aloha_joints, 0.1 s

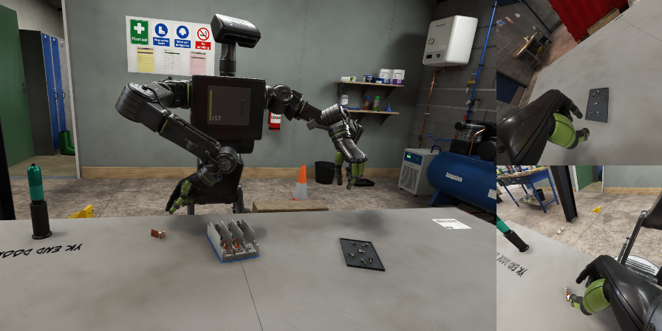R joints 88 18 -119 95 94 -104 -101, 391 -206 82, 36 -58 -73, -93 -30 -22, 13, tips 15 27 125, 15 66 125, 6 44 75, -10 40 66, -21 39 60. L joints 35 63 -32 124 43 -88 57, 455 316 175, 0 0 -100, -97 -25 0, 11, tips 15 -28 125, 15 -65 126, 6 -44 74, -10 -40 65, -22 -39 59. Torso joints 405. Base. Camera 1237 -176 441, -94 22 -25, 21 98 6
[0.618, 1.099, -0.552, 2.171, 0.755, -1.537, 0.998, 0.12, 0.015, -0.028, 0.125, 0.015, -0.065, 0.126, 0.006, -0.044, 0.074, -0.010, -0.040, 0.065, -0.022, -0.039, 0.059, 1.538, 0.305, -2.078, 1.656, 1.635, -1.818, -1.768, 0.13, 0.015, 0.027, 0.125, 0.015, 0.066, 0.125, 0.006, 0.044, 0.075, -0.010, 0.040, 0.066, -0.021, 0.039, 0.060, 0.405, 0.000, 0.000, 0.000]

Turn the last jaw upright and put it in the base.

[0.619, 1.094, -0.543, 2.171, 0.758, -1.546, 0.993, 0.12, 0.015, -0.028, 0.125, 0.015, -0.066, 0.125, 0.006, -0.044, 0.074, -0.010, -0.040, 0.066, -0.021, -0.039, 0.059, 1.521, 0.243, -2.147, 1.701, 1.544, -1.852, -1.874, 0.14, 0.015, 0.027, 0.125, 0.016, 0.067, 0.125, 0.006, 0.044, 0.075, -0.011, 0.040, 0.066, -0.021, 0.039, 0.060, 0.402, 0.000, 0.000, 0.000]
